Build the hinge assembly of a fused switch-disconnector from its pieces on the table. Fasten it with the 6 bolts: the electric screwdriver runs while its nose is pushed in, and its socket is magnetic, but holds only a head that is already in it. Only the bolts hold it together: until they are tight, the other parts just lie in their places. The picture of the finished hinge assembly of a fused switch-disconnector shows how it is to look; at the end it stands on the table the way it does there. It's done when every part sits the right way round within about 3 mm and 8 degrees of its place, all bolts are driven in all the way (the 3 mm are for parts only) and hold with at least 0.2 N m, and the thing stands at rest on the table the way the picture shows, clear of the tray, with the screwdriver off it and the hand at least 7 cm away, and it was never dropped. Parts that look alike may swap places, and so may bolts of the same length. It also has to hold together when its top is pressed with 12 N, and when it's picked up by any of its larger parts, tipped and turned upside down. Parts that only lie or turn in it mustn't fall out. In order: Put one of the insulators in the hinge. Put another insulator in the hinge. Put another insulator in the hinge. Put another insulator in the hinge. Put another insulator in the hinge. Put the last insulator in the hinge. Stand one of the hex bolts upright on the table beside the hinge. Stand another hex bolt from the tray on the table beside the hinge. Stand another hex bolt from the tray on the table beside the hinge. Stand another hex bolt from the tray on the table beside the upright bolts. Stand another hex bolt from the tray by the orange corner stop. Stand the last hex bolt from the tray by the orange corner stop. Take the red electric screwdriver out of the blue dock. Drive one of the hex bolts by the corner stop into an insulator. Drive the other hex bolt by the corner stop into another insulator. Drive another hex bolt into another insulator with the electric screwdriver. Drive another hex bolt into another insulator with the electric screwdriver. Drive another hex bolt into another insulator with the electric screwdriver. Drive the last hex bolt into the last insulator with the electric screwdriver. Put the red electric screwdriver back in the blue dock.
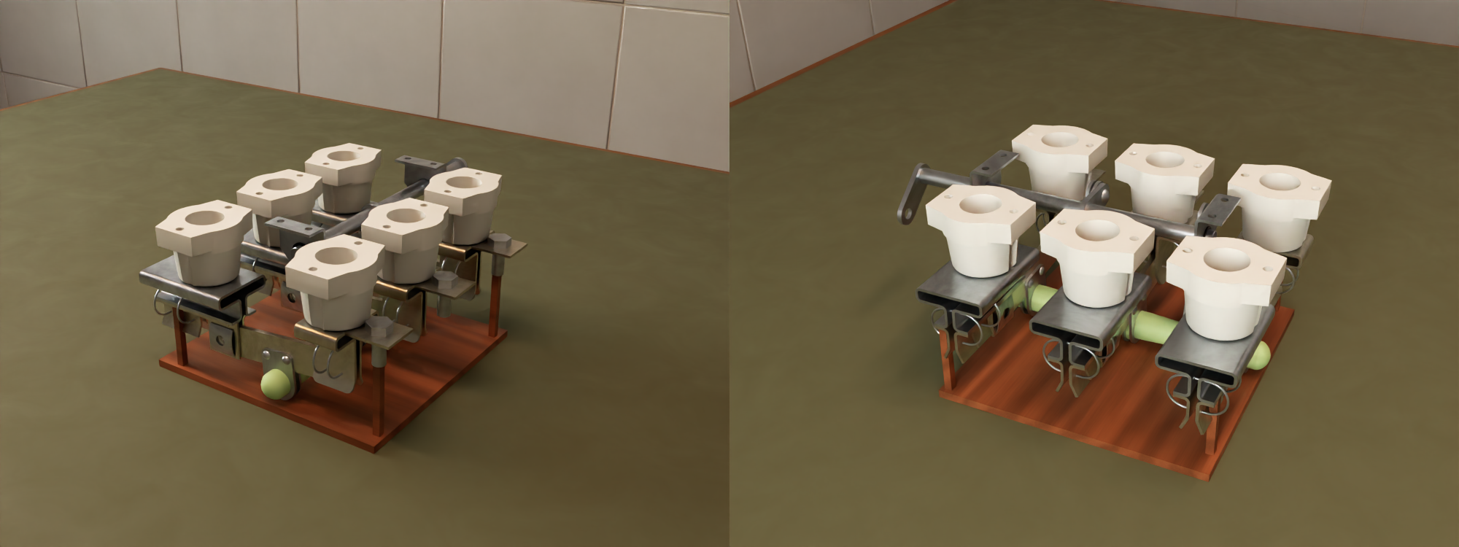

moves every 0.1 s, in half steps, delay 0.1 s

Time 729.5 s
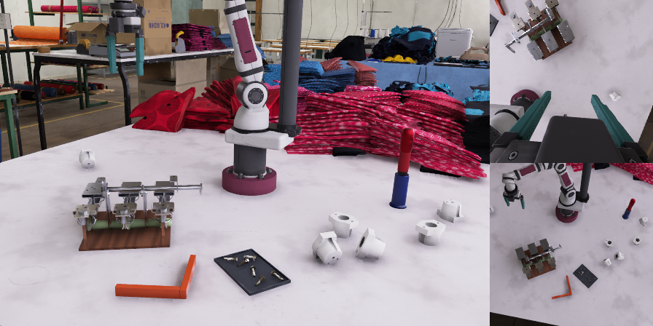C517 R422536561499600501410498543080

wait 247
R496504502500498500500
R484520511503492499500
R469538521504484500500
R451556531506476501500
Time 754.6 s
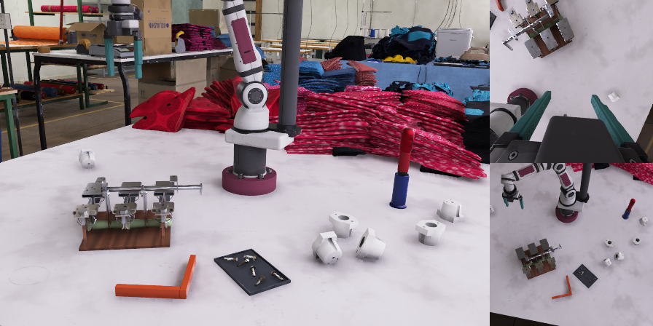C517 R420538563499600502408498539080

R441566541508472502500
R437570547509472501500
R434572552508472502500
R434574556508470502500
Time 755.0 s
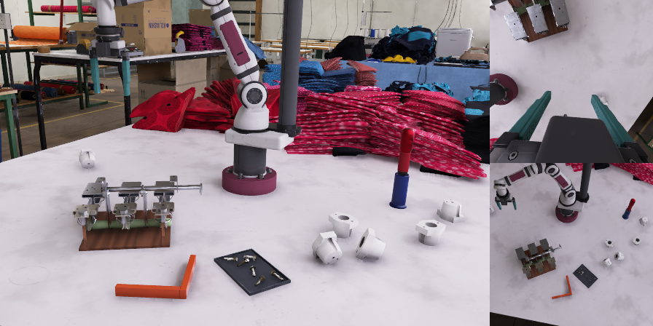C517 R407553572499600507402497520080

R435572559508470502500
R436570560508472502500
R440568562508472502500
R439566564510472503500
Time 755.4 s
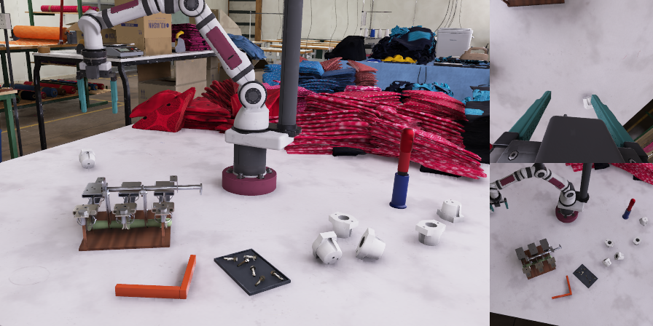C517 R392570586497599512400497495080

R440566566509472505500
R443564569507474504500
R446564571508474502500
R449564574508474502500
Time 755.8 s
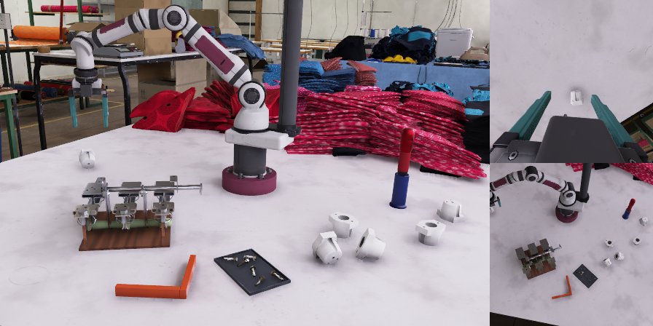C517 R381583599494599516403497478080

R453562575507474504500
R456558574507474504500
R461548565508478502500
R473536549507484504500
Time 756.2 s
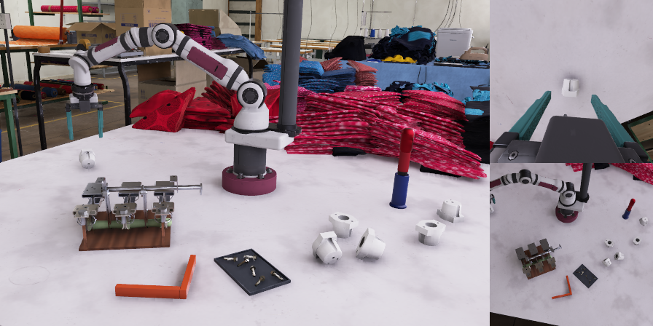C517 R371596614490598519408499460080

R483524532505490503500
R491510515
hold
hold
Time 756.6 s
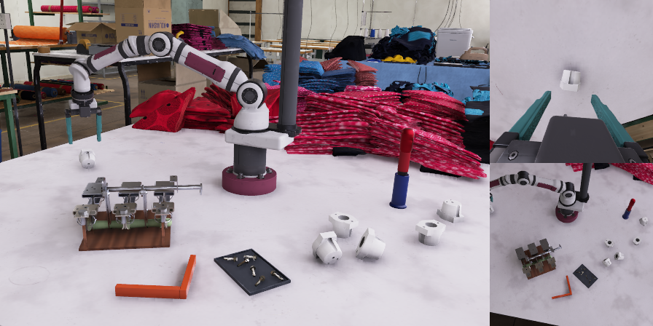C517 R368600620488597521411499454080

hold
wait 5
R500502500
R500516500500502500500
R502536501500506500500
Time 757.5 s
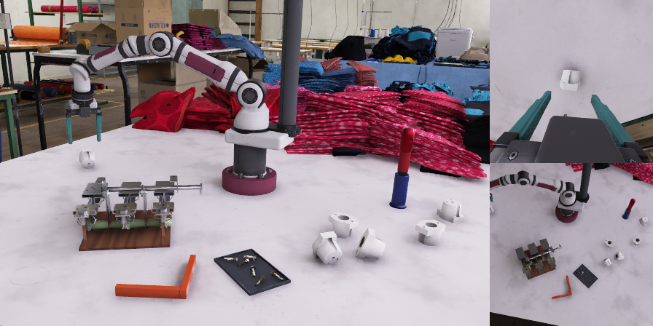C517 R368600620488597521411499454080

R502550504500508500500
R502556508500506500500
R501552510500504500500
R498542508
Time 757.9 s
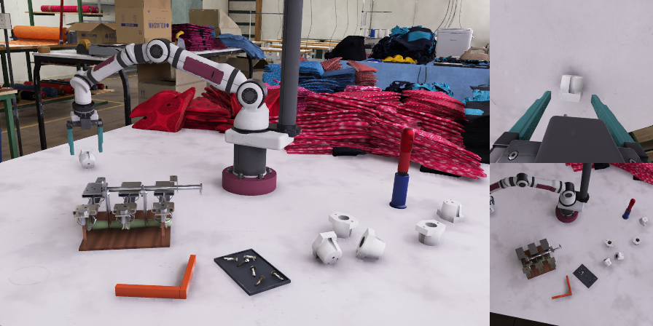C517 R369611621489597521409499459080

R497524505
hold
hold
R500500500499500502460
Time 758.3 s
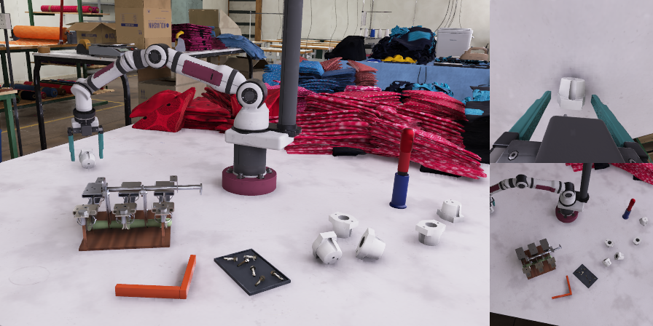C517 R368615622489597521409499459080

hold
hold
hold
hold
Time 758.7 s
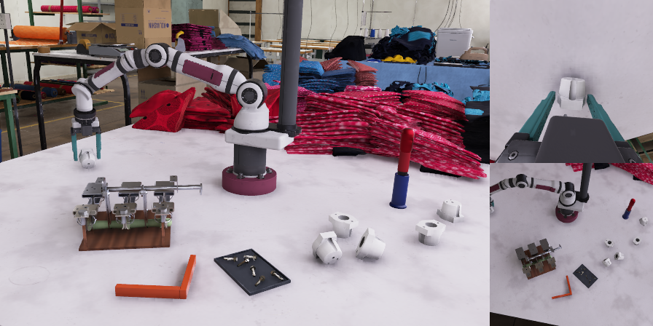C517 R368616622488597521409498459056

hold
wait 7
R500498500
R501482494500502500500
R505462487500506500500
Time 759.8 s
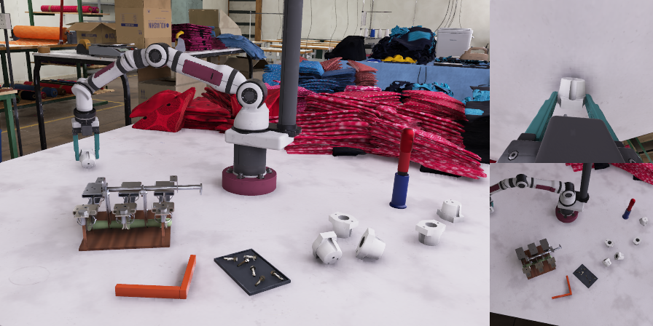C517 R368614622488597521409498460053

R516458461501518498500
R530466430501534498500
R539482411500544500500
R542496406498548499500
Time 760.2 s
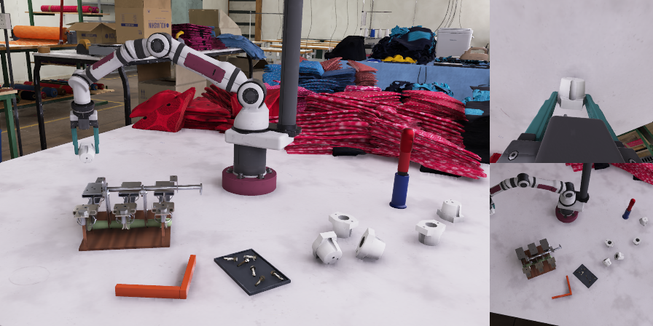C517 R373607611492597524403497476053

R545506408497550498500
R548512412498550499500
R543518428499542497500
R534524443499532497500
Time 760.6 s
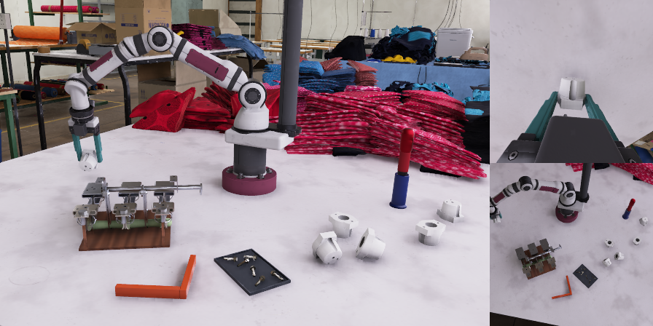C517 R382609592500597525401497512053

R521526464498520499500
R511522481498510499500
R505520491498504499500
R501520498500502500528
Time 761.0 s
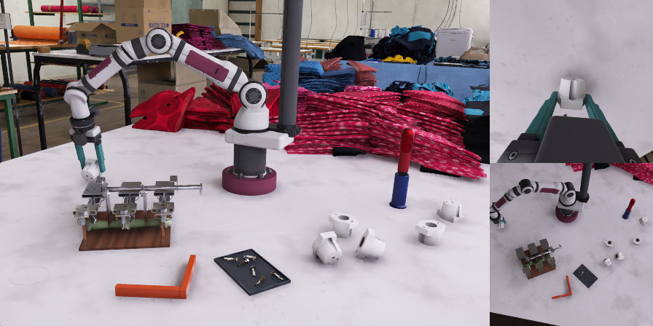C517 R387614586504597524403498525053

R500514500
hold
hold
hold
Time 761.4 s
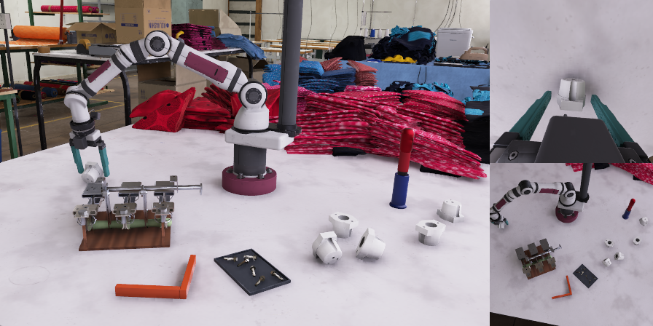C517 R387616586504597524403498525080

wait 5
R502498501495500501500
R501496503478500506500
R501492503460500509500
R501488505449500512500
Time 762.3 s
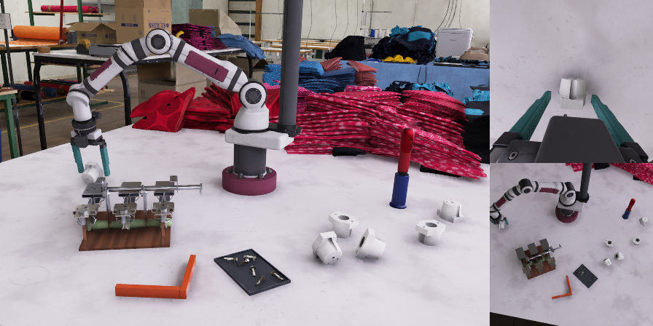C517 R387616586502599517403498525080

R502486508443500513500
R502486508442500515500
R502486508442500515500
R500486507442500515500
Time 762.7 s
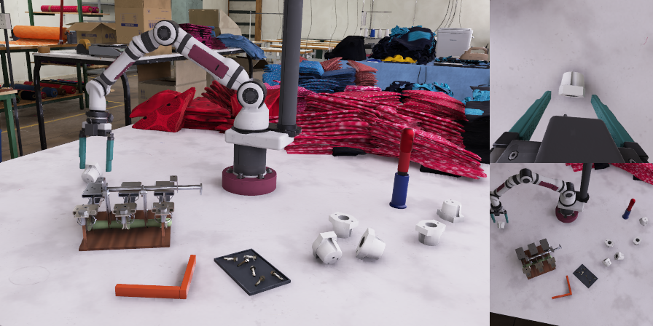C517 R387614587493597478403499526080

R500486507442500515500
R499488506451500513500
R500492504462500510500
R501496503478500506500
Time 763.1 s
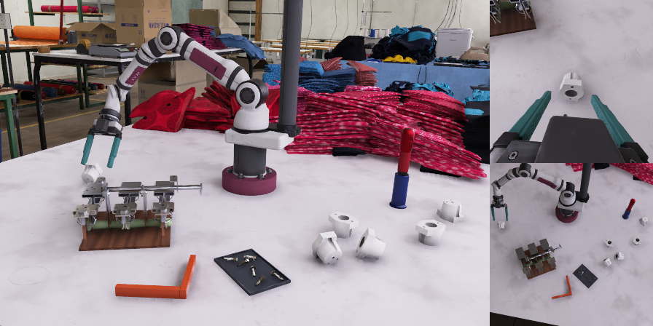C517 R387611588484580442403499526080

hold
hold
hold
hold
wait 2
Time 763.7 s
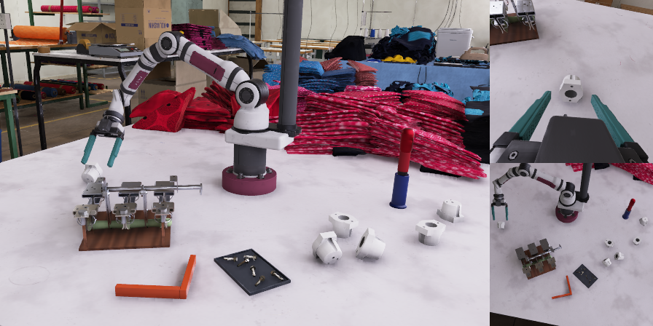C517 R387611589482573434403499526080

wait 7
R499500497504500500500
R500502493514502497500
R500508488519502495500
R498518485519502495500
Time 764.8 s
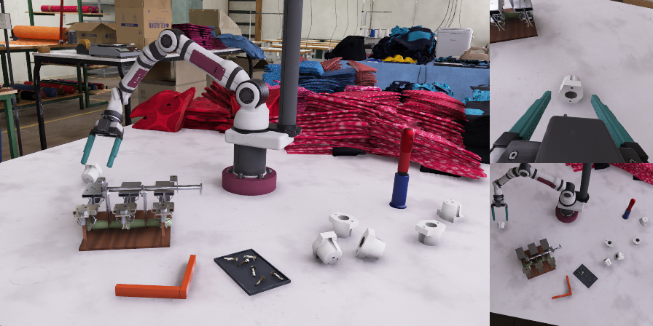C517 R387611588482578439404499527080

R494522483514502497500
R496522484
R498516487503500499500
R499508495
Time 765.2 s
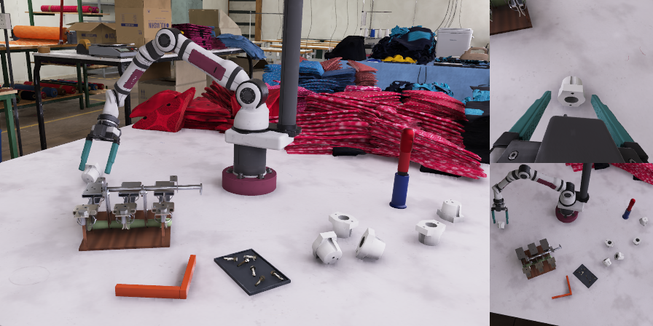C517 R386615584484583446404499528080

hold
R500500500
R500500500500500500460
R500500500
hold
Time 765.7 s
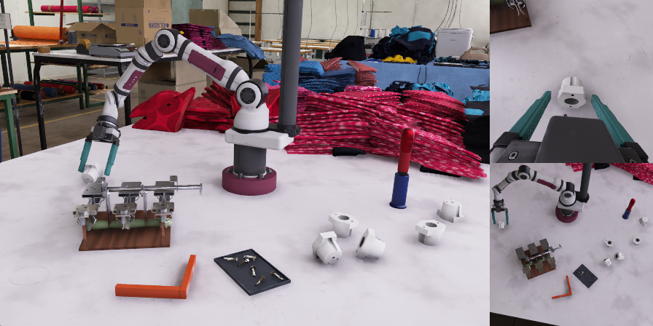C517 R386616584484583446404499527078

hold
hold
hold
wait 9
R501494498
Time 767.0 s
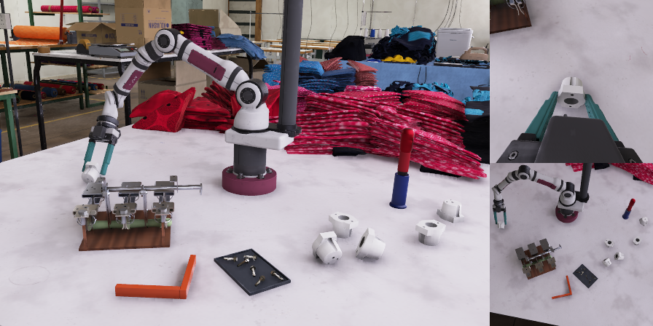C517 R386616584484583446404499527053

R502472497
R504450486503504495500
R511440462510514487500
R521440438517520480500
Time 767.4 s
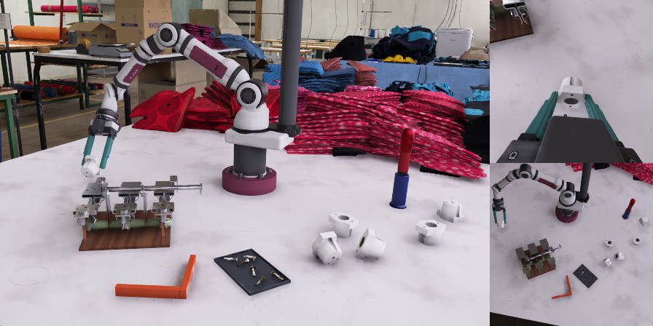C517 R387609582484584449405501530053

R531444425523524474500
R537450422525528470500
R543452421523528469500
R545452420523530469500
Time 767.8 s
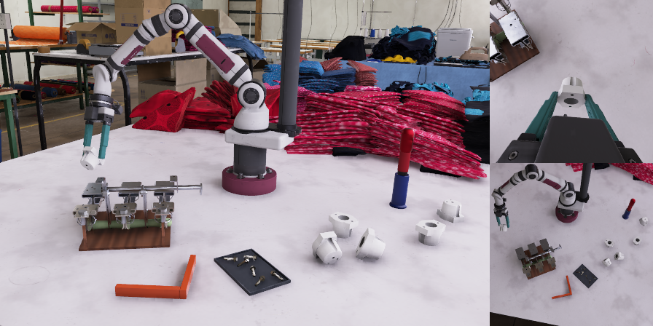C517 R394597566493594466414511549053

R547452421526530469500
R550454420527532467500
R553454422527532467500
R555454423527532467500
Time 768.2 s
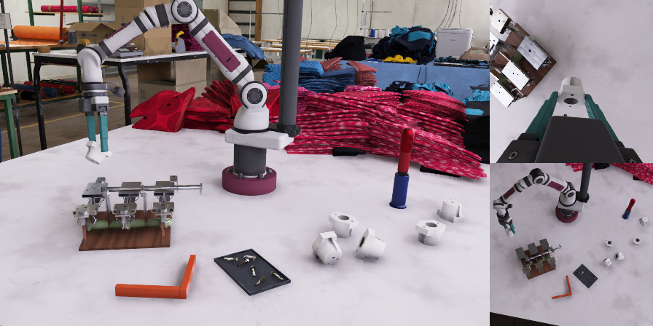C517 R405586549509599485431517571053

R559456424528534465500
R562456423528536465500
R564458424528536465500
R565458427529536464500
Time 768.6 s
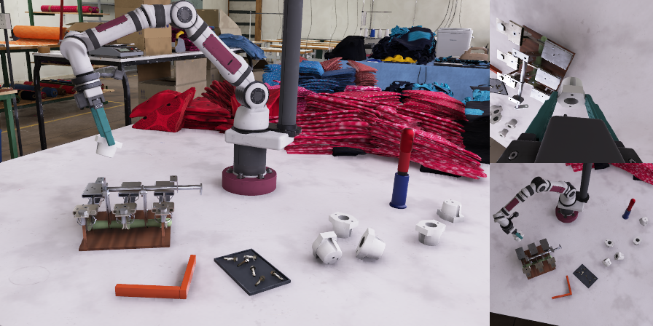C517 R418576532530595501455513589053

R567460426529536464500
R564474431528534465500
R548508450520524475500
R532542470512516484500
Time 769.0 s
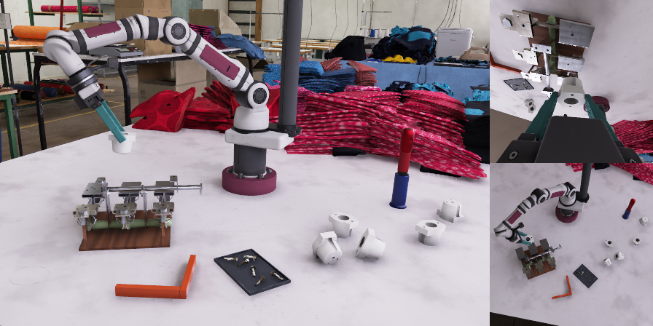C517 R431569518554584510480501598053

R518560485505508491500
R508564495
R501554498
R499538497
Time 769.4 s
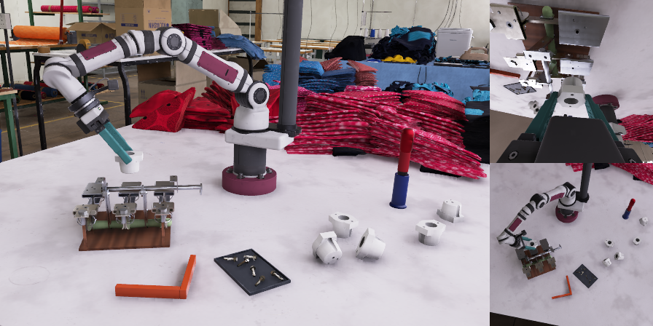C517 R435582515559580510485498599053

R498520499
hold
hold
hold
hold
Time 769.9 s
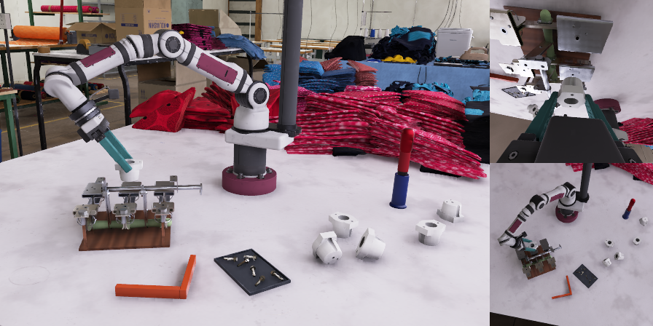C517 R435586515558581510485498599053

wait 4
R500506500
R498520499
R498526499
R499520502
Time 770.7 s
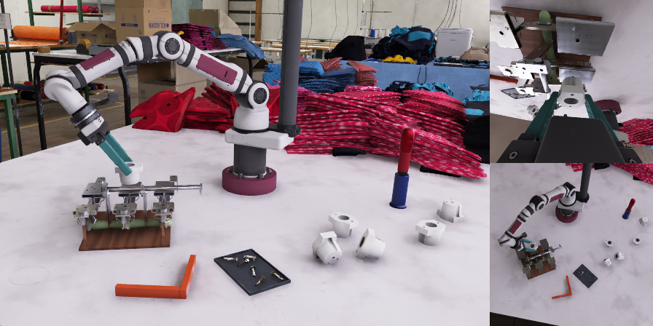C517 R434589515559580510485498599053

R500514500
R500512500
R500510500
hold
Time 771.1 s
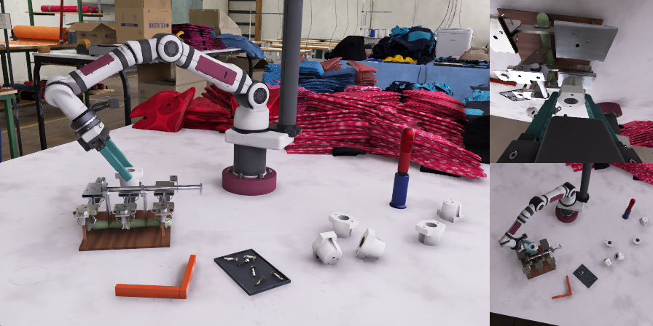C517 R434591515559580510485498599053

hold
hold
hold
hold
hold
hold
hold
hold
hold
R499506502
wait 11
R498506503
hold
R498506503
R498506503
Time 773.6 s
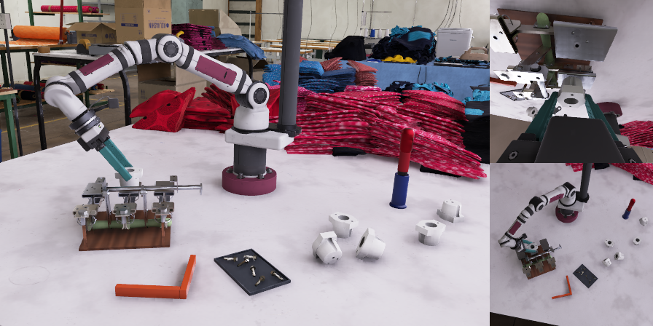C517 R434591515559580510485499599053

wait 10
R498494503
R498476503
R502466501500490500500
R500474500500470500500
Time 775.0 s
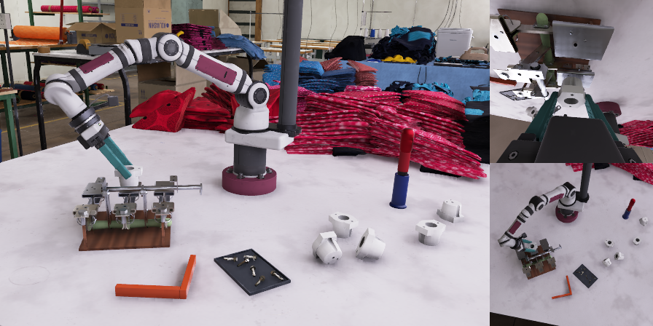C517 R434589515558581510485498599053

R499486502500454500500
R499494502501446498500
R499498502501442498500
R499500502500442500500
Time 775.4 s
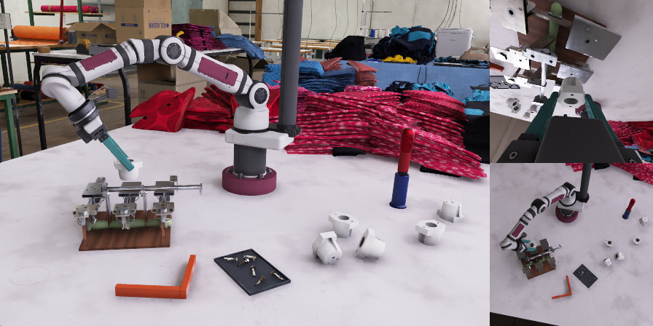C517 R434585516553581527456499590053

R499500502500442500500
R497500501500442500500
R497500501500444500500
R499498502500444500500
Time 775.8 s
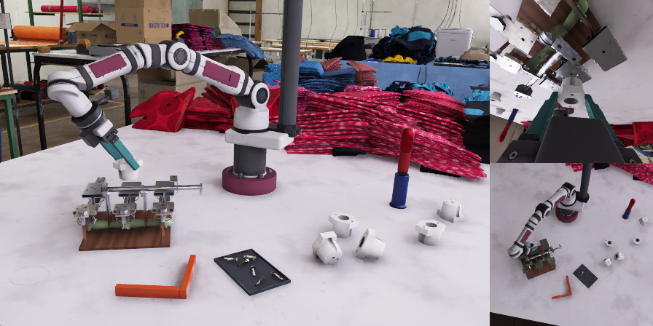C517 R433585517537580547422499563053

R500500500500444500500
R498500499500442500500
R497500501500442500500
R497498501499444502500
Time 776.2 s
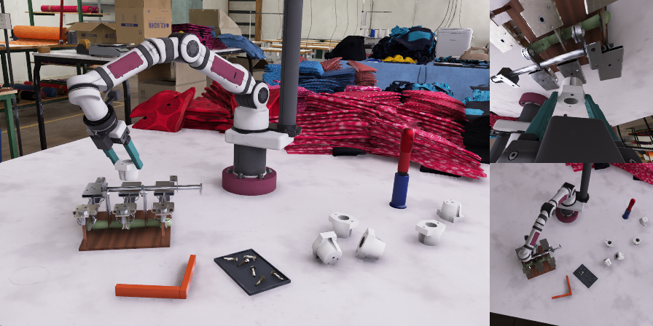C517 R432585517514580558403499524053

R498498499499444502500
R498498499500442500500
R498500499500444500500
R499500497500444500500
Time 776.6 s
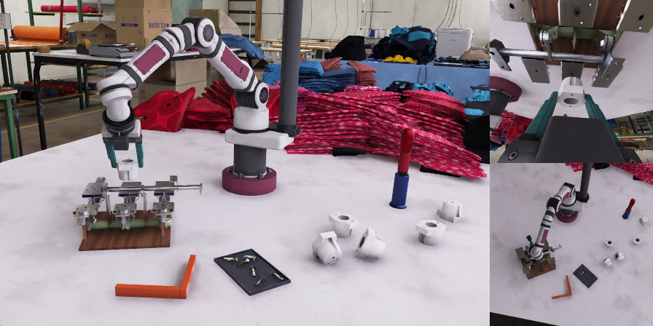C517 R431585517487580558402498481053

R499498497500444500500
R498498499500444500500
R498498499500442500500
R499498497501442498500
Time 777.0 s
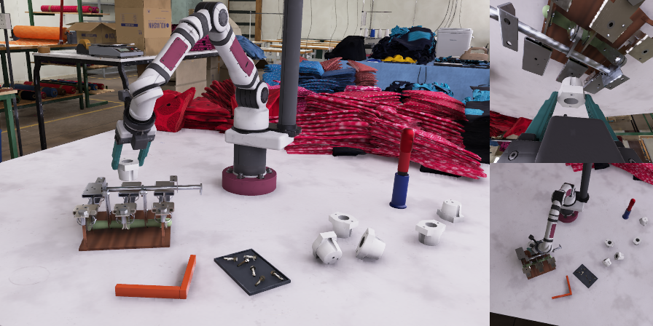C517 R430585516464580547419498442053

R499498497501444498500
R498498499500444500500
R499500497500444500500
R499500497500444500500
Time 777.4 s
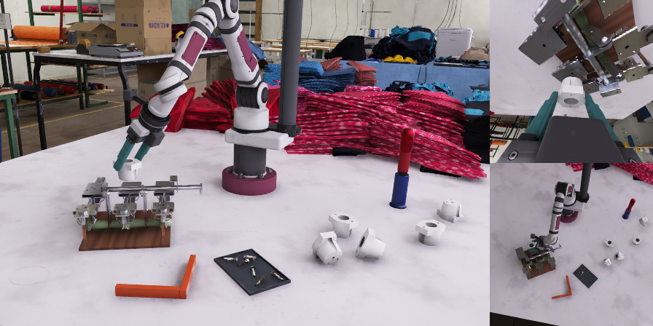C517 R430585516447580528451498413053

R499498497500444500500
R498498499500444500500
R498500499500448500500
R500500500500456500500
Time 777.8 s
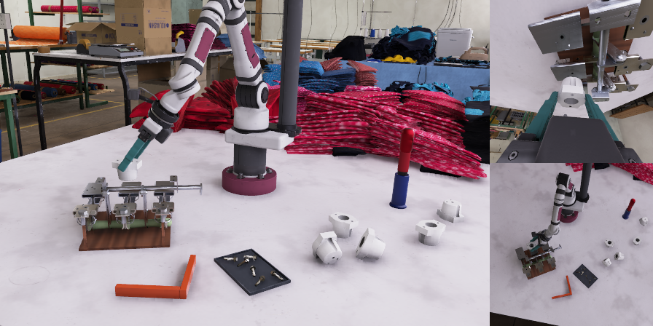C517 R429585515440580503492498400053

R500500500501470498500
R500500500
hold
hold
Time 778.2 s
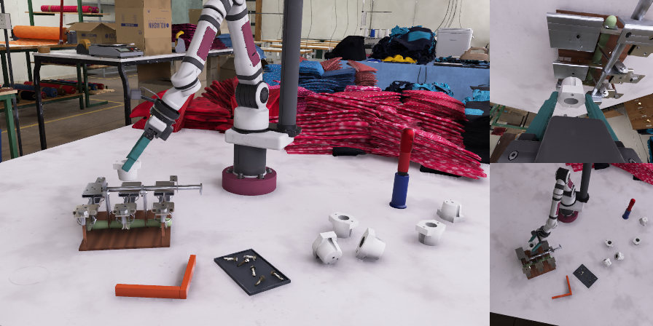C517 R430585514442581490515498401053

hold
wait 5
R503510499
R505524499
R504526498
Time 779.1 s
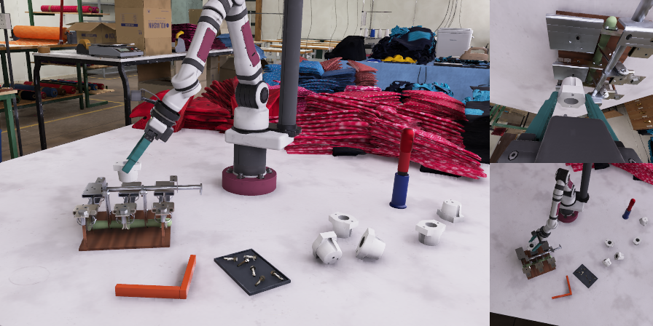C517 R430587514441581490515499401053

R503522499
R502516501
R500512500
R500508500
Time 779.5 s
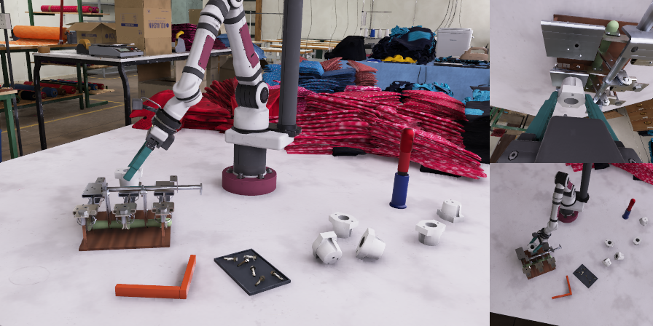C517 R430592514442581490515499401053

hold
hold
hold
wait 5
R500504500500500500514
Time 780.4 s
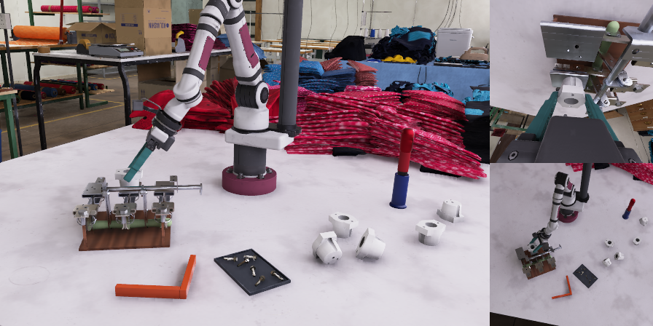C517 R430592514441580490515499401053

R500504500500500500511
hold
hold
hold
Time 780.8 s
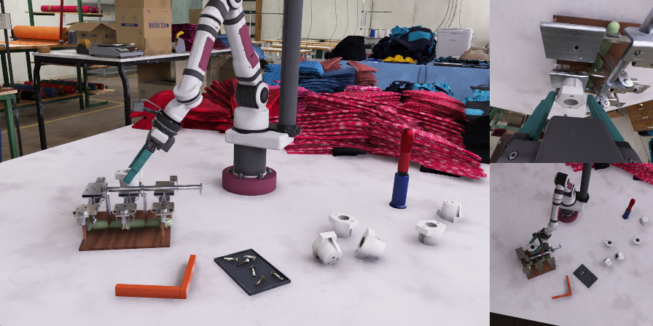C517 R430592514441580490514499401064

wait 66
R500484500
R500460500
R508440495
R518430490501498498505
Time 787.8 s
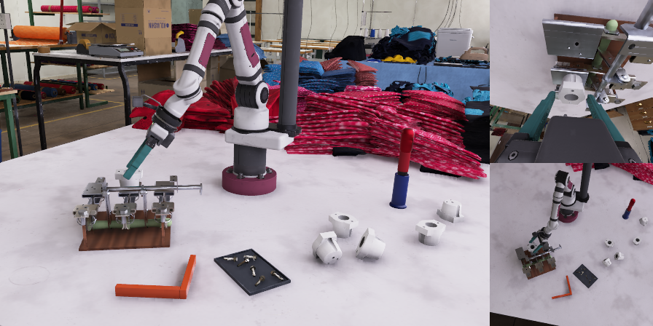C517 R430588514441580490515498401064

R544448477504494493500
R575480463504490489500
R591502452504488489500
R593508446505488487500
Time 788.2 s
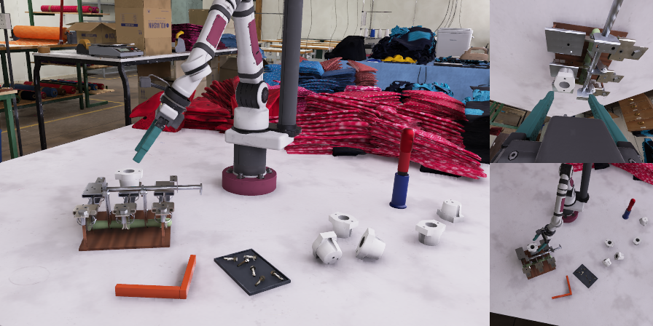C517 R440578509445583489519500402069

R593512446506488485500
R592514447505488484504
R594516451505488484500
R597516458505488484500
